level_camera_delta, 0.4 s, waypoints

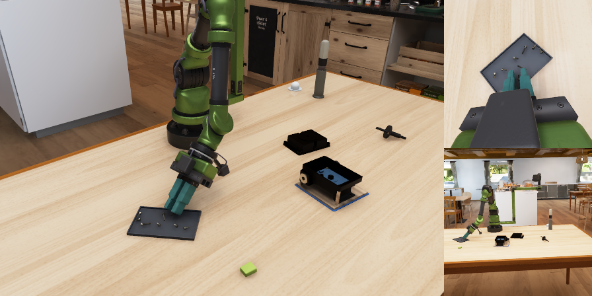R -109 529 690, -46 71 -54, -76 0 65, 13. Camera 553, 0 48 88, 100 0 0

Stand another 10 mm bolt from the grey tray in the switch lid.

R500504500500500500495
